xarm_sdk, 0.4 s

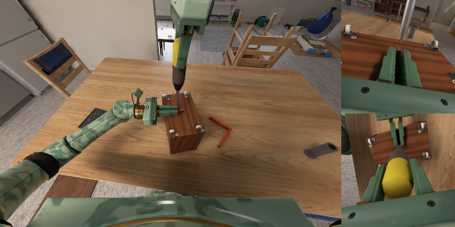R 442 -22 410, -1 9 -100, 99 13 0, 37. L 440 -16 194, 4 -100 -2, -100 -4 0, 10. Base. Head 0 54. Camera 156 0 563, 59 0 -81, 0 -100 0
right.set_servo_cartesian([441.9, -21.8, 409.8, -179.9, -5.2, 97.7])
right.set_gripper_position(286)
left.set_servo_cartesian([440.1, -16.0, 193.8, 179.4, -88.6, -86.8])
left.set_gripper_position(78)
base.move(0.0, 0.0, 0.0)
head.move(0.0, 53.9)

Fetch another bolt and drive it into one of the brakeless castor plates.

right.set_servo_cartesian([441.8, -21.9, 411.1, -180.0, -5.2, 97.7])
right.set_gripper_position(0)
left.set_servo_cartesian([440.0, -16.1, 193.3, 177.1, -88.6, -84.6])
left.set_gripper_position(79)
base.move(-0.2, 0.0, 0.0)
head.move(0.0, 53.8)
